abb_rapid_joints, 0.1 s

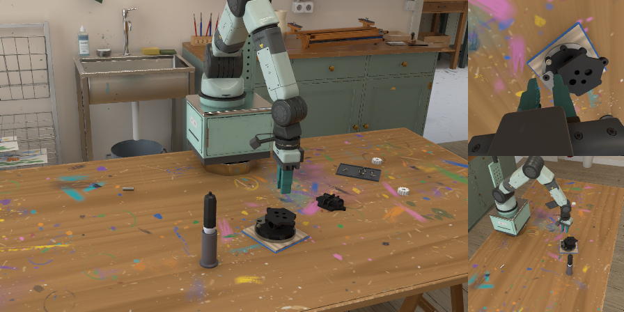R joints 9 44 16 113 -24 27 -58, 444 0 123, 0 1 -100, 99 -14 0, 22. Camera 1626 -619 775, -86 34 -39, 35 94 4
MoveAbsJ [9.1,43.7,16.2,112.7,-24.2,26.9,-57.6], vmax, fine, tool0;
g_MoveTo 21.7;

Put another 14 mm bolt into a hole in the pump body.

MoveAbsJ [-8.9,42.0,8.7,111.5,-30.1,34.0,-47.8], vmax, fine, tool0;
g_MoveTo 25.7;
